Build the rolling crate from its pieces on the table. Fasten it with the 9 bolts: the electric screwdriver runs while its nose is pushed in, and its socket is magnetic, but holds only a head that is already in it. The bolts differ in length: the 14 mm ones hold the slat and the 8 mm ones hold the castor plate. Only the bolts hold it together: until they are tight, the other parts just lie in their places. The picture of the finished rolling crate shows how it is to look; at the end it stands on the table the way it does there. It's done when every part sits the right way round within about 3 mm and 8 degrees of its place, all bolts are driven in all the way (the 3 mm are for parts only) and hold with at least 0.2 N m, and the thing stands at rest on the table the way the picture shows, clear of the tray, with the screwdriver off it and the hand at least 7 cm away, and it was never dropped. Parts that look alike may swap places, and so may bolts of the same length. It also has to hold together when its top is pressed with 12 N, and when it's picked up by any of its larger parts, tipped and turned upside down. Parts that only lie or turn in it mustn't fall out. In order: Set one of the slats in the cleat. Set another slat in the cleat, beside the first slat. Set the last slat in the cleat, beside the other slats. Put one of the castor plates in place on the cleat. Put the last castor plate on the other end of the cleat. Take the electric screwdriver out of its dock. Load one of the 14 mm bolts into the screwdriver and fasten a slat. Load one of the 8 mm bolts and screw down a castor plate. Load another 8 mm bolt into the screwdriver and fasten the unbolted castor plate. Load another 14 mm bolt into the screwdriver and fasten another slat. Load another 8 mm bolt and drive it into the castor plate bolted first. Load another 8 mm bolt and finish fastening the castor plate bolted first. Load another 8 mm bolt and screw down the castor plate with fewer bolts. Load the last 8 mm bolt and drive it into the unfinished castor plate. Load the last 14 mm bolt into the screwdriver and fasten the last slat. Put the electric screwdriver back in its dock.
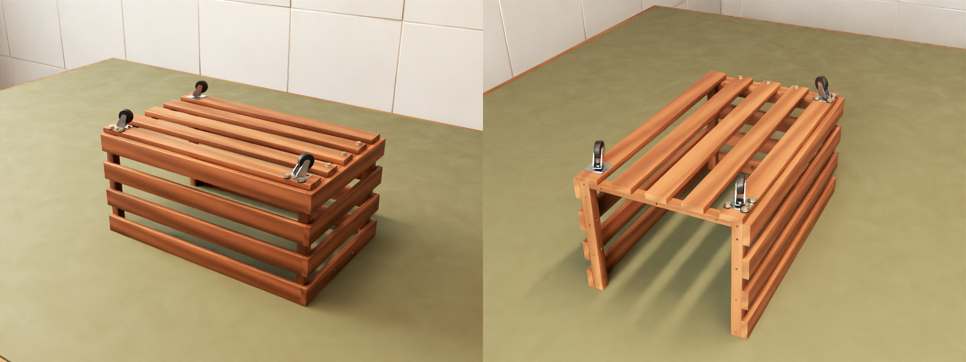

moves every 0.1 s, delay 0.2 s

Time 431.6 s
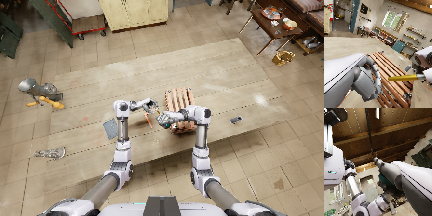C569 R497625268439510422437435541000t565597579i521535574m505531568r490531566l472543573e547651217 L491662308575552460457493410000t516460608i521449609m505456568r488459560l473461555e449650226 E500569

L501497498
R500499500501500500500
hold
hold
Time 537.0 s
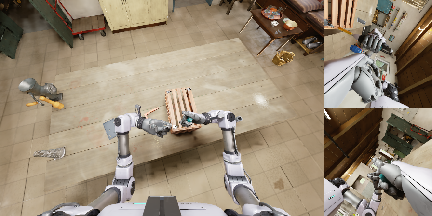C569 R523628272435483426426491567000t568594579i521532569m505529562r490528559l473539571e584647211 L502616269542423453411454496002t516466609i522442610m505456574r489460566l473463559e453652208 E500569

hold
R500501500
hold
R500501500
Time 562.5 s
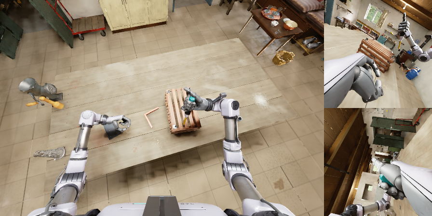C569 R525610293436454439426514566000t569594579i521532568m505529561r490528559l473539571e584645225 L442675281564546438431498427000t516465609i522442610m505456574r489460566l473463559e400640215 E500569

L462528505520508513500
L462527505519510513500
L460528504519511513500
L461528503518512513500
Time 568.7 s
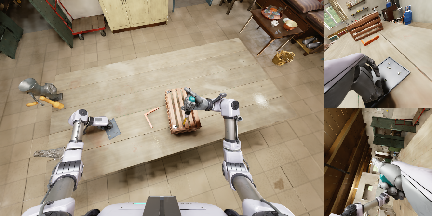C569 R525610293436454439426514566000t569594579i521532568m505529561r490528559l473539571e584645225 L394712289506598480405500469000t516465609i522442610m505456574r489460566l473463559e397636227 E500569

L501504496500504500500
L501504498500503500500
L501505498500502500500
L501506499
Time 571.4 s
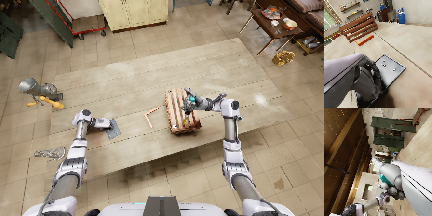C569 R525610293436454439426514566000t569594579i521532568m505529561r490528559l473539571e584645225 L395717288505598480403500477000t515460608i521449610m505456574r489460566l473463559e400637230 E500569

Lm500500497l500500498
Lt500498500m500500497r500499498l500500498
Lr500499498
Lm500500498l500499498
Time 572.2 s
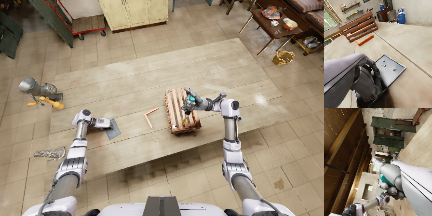C569 R525610293436454439426514566000t569594579i521532568m505529561r490528559l473539571e584645225 L395717288505598480403500477000t515460608i521449609m505456569r489459561l473462555e400637230 E500569

L500500500
L500499500t500498499m500500499
L501497500i500503499r500500499
L500494500
L500492500
L499490501l500500499
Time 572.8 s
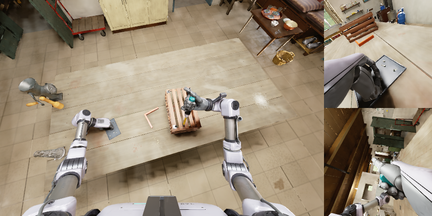C569 R525610293436454439426514566000t569594579i521532568m505529561r490528559l473539571e584645225 L395716288505598480403500477000t515460608i521449610m505456568r489459561l473462555e400637229 E500569

L500489500
L500488500
L500489500
hold
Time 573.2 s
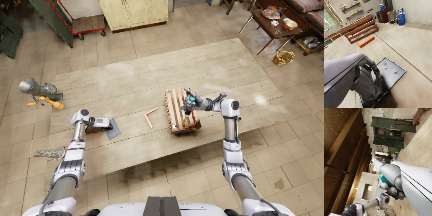C569 R525610293436454439426514566000t569594579i521532568m505529561r490528559l473539571e584645225 L395712288505598480403500477000t515461608i521450610m505456568r488459560l473462554e398637227 E500569

hold
L501500500
hold
hold
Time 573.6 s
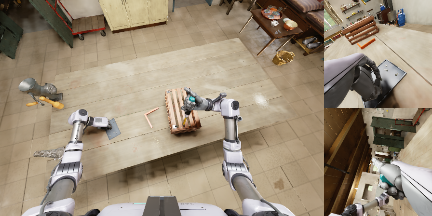C569 R525610293436454439426514566000t569594579i521532568m505529561r490528559l473539571e584645225 L395710288505598480403500477000t515461608i521450610m505456568r488459560l473462554e396636225 E500569

hold
hold
hold
hold
hold
L500500500
hold
hold
hold
hold
hold
hold
hold
Lt501497499
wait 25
L501499500
R497500500501500500500 L506497502498498500500
R493502500503500502500 L513494505495496500500
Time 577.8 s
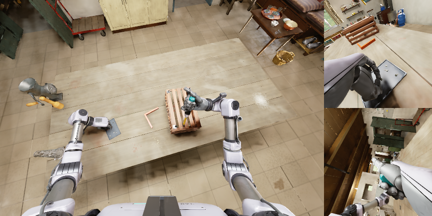C569 R525610293436454439426514566000t569594579i521532568m505529561r490528559l473539571e584645225 L395709288505598480403500477000t515460608i521449610m505456568r488459560l473462554e396636225 E500569

R488503500507500504500 L525489508490493499500
R483505500509500505500 L535484509486489499500
R480506500511500506500 L542481511484487499500
R477508500513500506500 L547479513482486499500
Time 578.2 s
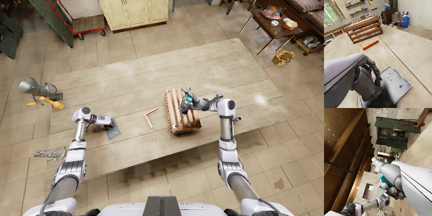C569 R521611293438455436426507567000t569594579i521532568m505529561r490528559l473539571e579646226 L403706289507595470405498469000t515460608i521449610m505456568r488459560l473462554e399638226 E500569

R477509501513500506500 L549479516481485498500
R477510501512500507500 L548480516481485498500
R477512501512500507500 L549481515481485498500
R478513501513500506500 L549482514481485498500
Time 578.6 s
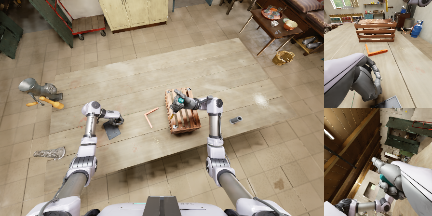C569 R512615292442461428426488566000t569594579i521532568m505529561r490528559l473539571e566648229 L423697294517584449413488451000t515460608i521449610m505456568r488459560l473462554e409641231 E500569

R479513501512500506500 L551484513481485498500
R480512500511500506500 L552486513480484498500
R483510500510500504500 L551488513480484498500
R489508500507500503500 L549490513481484498500
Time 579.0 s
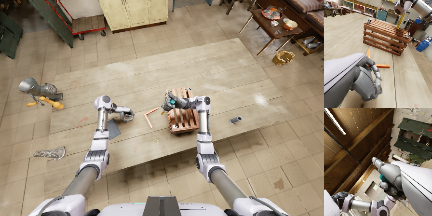C569 R502621293447468422428469562000t569594579i521532568m505529561r490528559l473539571e554648233 L445689299533567433426474438000t515460608i521449610m505456568r488459560l473462554e421643238 E500569

R494505500504500502500 L550491514480484498500
R498502500 L549493514480485498500
L548494513481485499500
R500499500501501500500 L545494510483486499500
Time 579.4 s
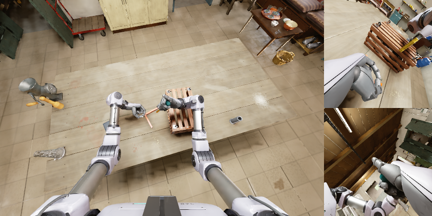C569 R498625292448472419430461559000t569594579i521532568m505529561r490528559l473539571e549646236 L467684304551544426440456433000t515460608i521449610m505456568r488459560l473462554e434643244 E500569

L538491507487488499500
L528488505491492499500
L517487502495496499500
L509489500
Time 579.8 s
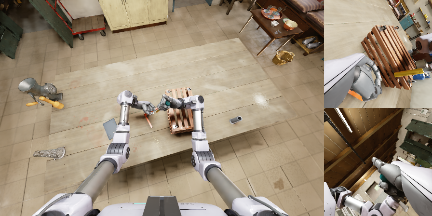C569 R498625292448472420430460559000t569594579i521532568m505529561r490528559l473539571e549646236 L486680308565527429452442435000t515460608i521449610m505456568r488459560l473462554e445642246 E500569

R500500500501500500500 L504492499500499500500
L502496499
L501498500
hold
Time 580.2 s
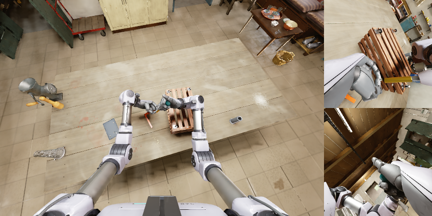C569 R498625292448472420430460559000t569594579i521532568m505529561r490528559l473539571e549646236 L490676308567524430453440435000t515460608i521449610m505456568r488459560l473462554e449643245 E500569

hold
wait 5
Lt502497498
hold
hold
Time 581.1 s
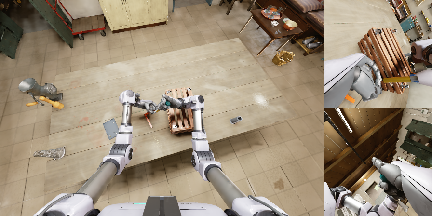C569 R498625292448472420430460559000t569594579i521532568m505529561r490528559l473539571e549646236 L490675308567524430453440435000t515460608i521449610m505456568r488459560l473462554e449643245 E500569

hold
hold
hold
hold
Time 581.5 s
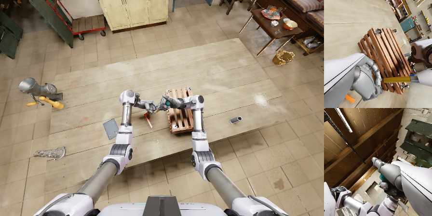C569 R498625292448472419430460559000t569594579i521532568m505529561r490528559l473539571e549646236 L490675308567524430453440435000t515460608i521449610m505456568r488459560l473462554e449643245 E500569

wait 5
L500499499
L500498498
L500498498
L500498499
L501497500
L501498501
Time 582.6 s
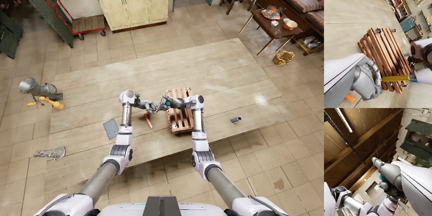C569 R498625292448472420430460559000t569594579i521532568m505529561r490528559l473539571e549646236 L490675308567524430453440435000t515460608i521449610m505456568r488459560l473462554e449643244 E500569

L501499501
L500499501
L500498500
hold
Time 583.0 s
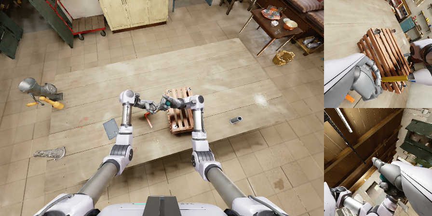C569 R498625292448472419430460559000t569594579i521532568m505529561r490528559l473539571e549646236 L490674308567524430453440435000t515460608i521449610m505456568r488459560l473462554e449643244 E500569

R499499501500502500500 L501499500501498500500
R498499502498506500500 L500499500502494500500
R498499502497509501500 L500499499503491499500
R497499502497510501500 L499500498504490499500t501497498
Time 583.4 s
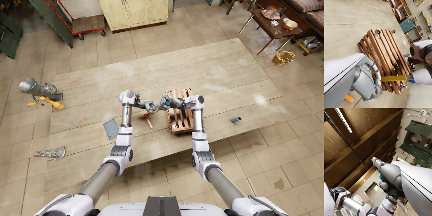C569 R498624293446472421432460561000t569594579i521532568m505529561r490528559l473539571e549646236 L490673308569525432455441433000t516461608i521449610m505456568r488459560l473462554e449643243 E500569

R497499502497511501500 L499500499504490499500
R497499502497511501500 L499500499503489499500
R497499503497510501500 L500500499503489499500
R497498503497510501500 L500500499504490499500
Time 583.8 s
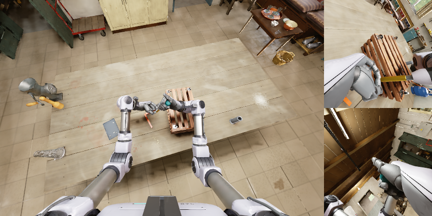C569 R496624294435467432442463573000t569594579i521532568m505529561r490528559l473539571e549649229 L490674308578528444465445424000t515460608i521449610m505456568r488459560l473462554e449647235 E500569

R498498503497511501500 L500499499504490499500
R498499503497511501500 L500500498503489499500
R498499503496510501500 L500500499503489498500
R498498503497510501500 L499500499504490499500
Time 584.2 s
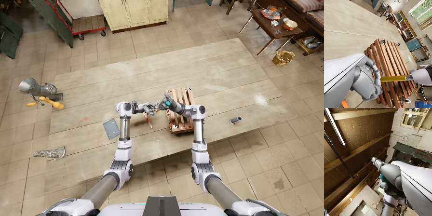C569 R495623296426463444455466583000t569594579i521532568m505529561r490527559l473539571e548650223 L491673308586529458477450417000t515460608i521449610m505456568r488459560l473462554e449650227 E500569

R498498503497510501500 L499500499504490499500
R498499503497511501500 L500500498504490499500
R499499503498509500500 L500500498503492499500
R499499501499504500500 L500499499
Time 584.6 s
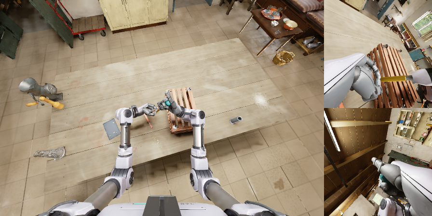C569 R494623298419458458469470590000t569594579i521532568m505529561r490527559l473539571e546651216 L491673308592529473489455411000t515461608i521449610m505456568r488459560l473462554e451651218 E500569

R500499501
L500499500500499500500
L500501500t501497499
L500502500500500500500
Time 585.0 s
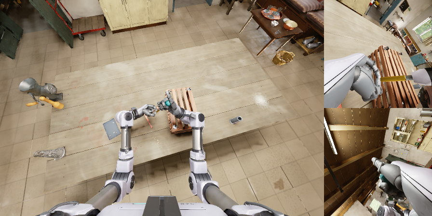C569 R493622299417457464474472592000t569594579i521532568m505529561r490527559l473539571e544652212 L491673308593529479493457410000t515460608i521449610m505456568r488459560l473462554e452652214 E500569

L499503501
L499504501
L499504500
L499504500
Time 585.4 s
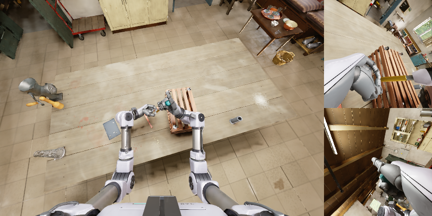C569 R493623299417457464474472592000t569594580i521532568m505529561r490527559l473539571e544652212 L490674308593529479494457410000t516461608i521449610m505456568r488459560l473462554e452652214 E500569

Rr500503495 Lt500498499i500503498
L500501501
hold
L500500500
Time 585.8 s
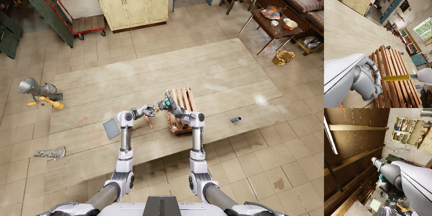C569 R493623299417457464474472592000t569594580i521532568m505529561r490528559l473539571e544652212 L490676309593529479494457410000t516460608i521450609m505456568r488459560l473462554e451652214 E500569

hold
R500499500500500499500
hold
hold
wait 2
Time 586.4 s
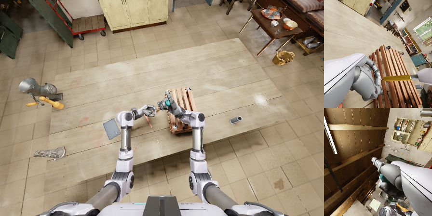C569 R494623299417458464474472592000t569594580i521532568m505529561r490528559l473539571e544652212 L490676308593529479494457410000t516460608i521450609m505456568r488459560l473462554e451652214 E500569

hold
hold
hold
hold
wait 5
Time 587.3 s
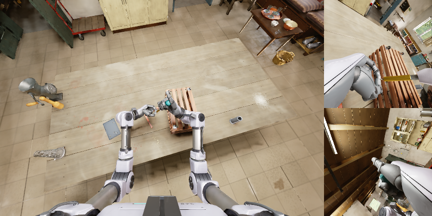C569 R493623299417458464474472592000t569594580i521532568m505529561r490528559l473539571e544652212 L490676308593529479494457410000t516460608i521450609m505456568r488459560l473462554e451652214 E500569

hold
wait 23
R500499500 L499501501t500499499i500501499l500500501
R500497500 L497502502t500502500i500496500m500500503r500501503l500500503
R501494504500500499500 L495501507501500501500t500505500i501492500m500500506r500501505l500501505
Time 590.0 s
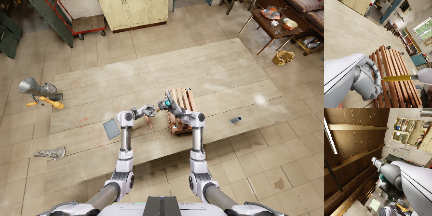C569 R493623299417458464474472592000t569594580i521532568m505529561r490528559l473539571e544652212 L490676308593529479494457410000t516460608i521450609m505456568r488459560l473462554e451652214 E500569

R501491509500501498500 L496500514503500503500t500506501i501492501r500501505
R503488520499502496500 L499497525506501505500
R504485531498503494500 L502493535508501507500
R505485541498504492500 L506490542510501509500
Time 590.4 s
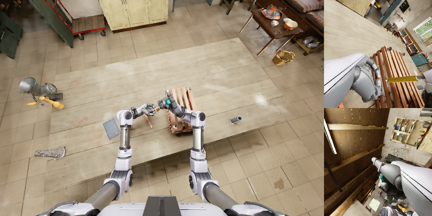C569 R494621300416459464474473593000t569594580i521532568m505529561r490528559l473539571e545651214 L489676312593532480494458409000t516464608i522444609m505457573r489460565l473462559e450651217 E500569

R505485548498504491500 L510488546512501510500
R505487551497504490500 L512490547512501511500
R505490550497505490500 L512493547512501511500
R506497549497505490500 L512497546512501511500
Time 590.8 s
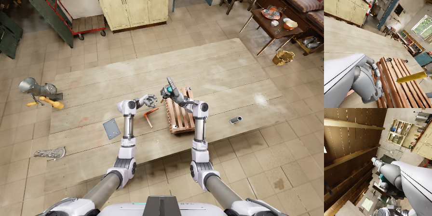C569 R496615317411466470476479595000t569594580i521532568m505529561r490528559l473539571e547649227 L491673329588545483496471404001t516466609i522442610m505456574r489460566l473463559e454648231 E500569

R506504547497505490500 L512500546512501511500
R505511543497504491500 L512502544512501511500
R504519535497504493500 L510503539510500510500
R502523524498503495500 L507503529508500507500
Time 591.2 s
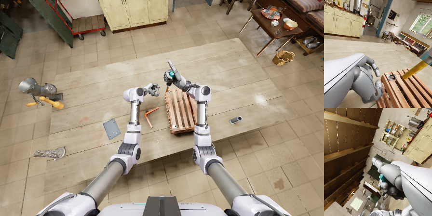C569 R498614339405478477479486597000t569594580i521532568m505529561r490528559l473539571e550642245 L496672349579560491497488401002t516466609i522442610m505456574r489460566l473463559e460640248 E500569

R501523514 L505503520506500505500
R500518507500501498500 L503502511
R500514502
R500508500
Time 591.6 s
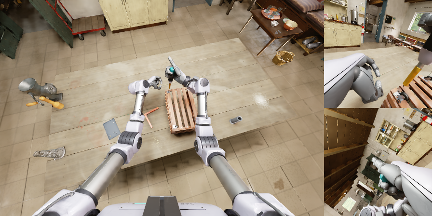C569 R499623350403483480482490598000t569594580i521532568m505529561r490528559l473539571e552637254 L499673363572569497496500400002t516466609i522442610m505456574r489460566l473463559e462632259 E500569

R500506500
hold
R500500501500500499500
hold
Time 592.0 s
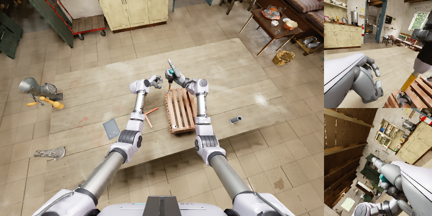C569 R500627350403484481482490598000t569594580i521532568m505529561r490528559l473539571e552637254 L499674364572570498497501400002t516466609i522442610m505456574r489460566l473463559e462631259 E500569

hold
R500499500
hold
L500500501
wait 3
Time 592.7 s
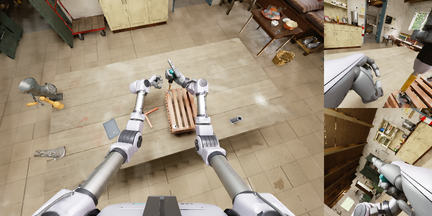C569 R500628351403484481482491598000t569594580i521532568m505529561r490528559l473539571e552637254 L499674364572570498497501400002t516466609i522442610m505456574r489460566l473463559e462631260 E500569

hold
hold
hold
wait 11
R499500499
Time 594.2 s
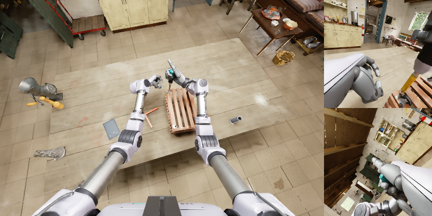C569 R500628351403484481482491598000t569594580i521532568m505529561r490528559l473539571e552637254 L499674364572570498497501400002t516466609i522442610m505456574r489460566l473463559e462631260 E500569

R499502498
R499503499
R500502500
R500501500
R500501500
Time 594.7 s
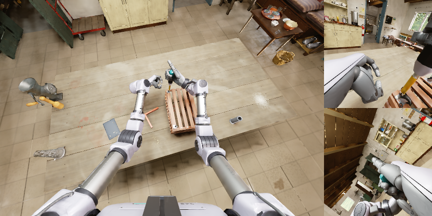C569 R499628350403484481482491598000t569594580i521532568m505529561r490528559l473539571e552637253 L499674364572570498497501400002t516466609i522442610m505456574r489460566l473463559e462631260 E500569

R500502500
R500501501
R500501501
hold
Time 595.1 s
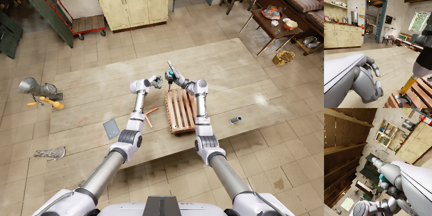C569 R499629350403484481482491598000t569594580i521532568m505529561r490528559l473539571e552637253 L499674364572570498497501400002t516466609i522442610m505456574r489460566l473463559e462631260 E500569

R500501500
R500502500
R500502500
R500502500
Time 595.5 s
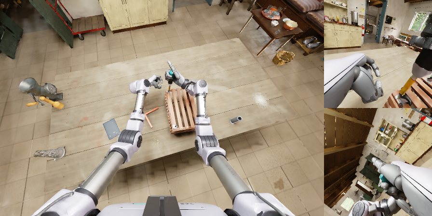C569 R499630350403484481482491598000t569594580i521532568m505529561r490528559l473539571e552637254 L499674364572570498497501400002t516466609i522442610m505456574r489460566l473463559e462631260 E500569

R500502500
R500502500
hold
R500500500
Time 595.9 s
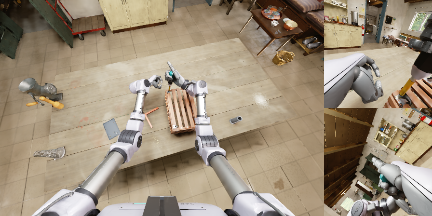C569 R499631350403484481482491598000t569594580i521532568m505529561r490528559l473539571e552637254 L499674364572570498497501400002t516466609i522442610m505456574r489460566l473463559e462631260 E500569

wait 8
R500501500
R500503500
R500505500
R501507500
R501506500
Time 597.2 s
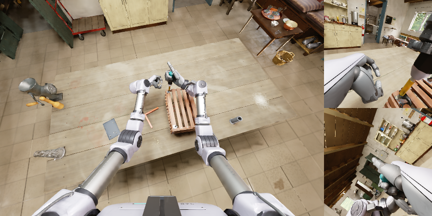C569 R499631350403485481482491598000t569594580i521532568m505529561r490528559l473539571e552637254 L499674364572570498497501400002t516466609i522442610m505456574r489460566l473463559e462631260 E500569

hold
hold
hold
hold
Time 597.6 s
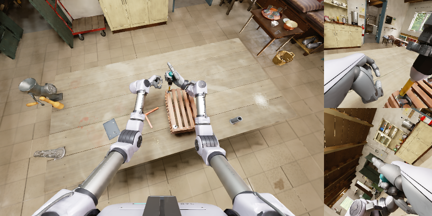C569 R499632350403485481482491598000t569594580i521532568m505529561r490528559l473539571e552637254 L499674364572570498497501400002t516466609i522442610m505456574r489460566l473463559e462631260 E500569

hold
hold
hold
hold
